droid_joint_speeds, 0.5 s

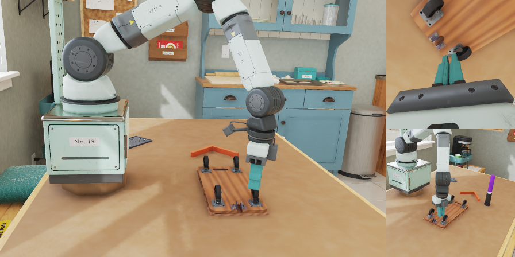R joints 7 54 -21 104 36 32 -26, 437 -208 80, -2 3 -100, 44 90 2, 6. Camera 144 -1026 453, 14 95 -26, 99 -14 4

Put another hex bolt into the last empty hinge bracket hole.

[0.04, 0.12, -0.06, -0.08, 0.06, 0.05, 0.00, 1.00]
